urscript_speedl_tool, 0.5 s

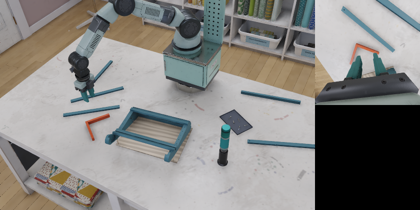R -428 1112 1239, 0 100 0, 55 0 83, 34. Camera 1272, -5 69 72, 100 7 0

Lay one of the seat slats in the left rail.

speedl(in_tool([0.179, -0.029, 0.123, -0.02, -0.01, -1.08]), a=5)
rq_move(163)
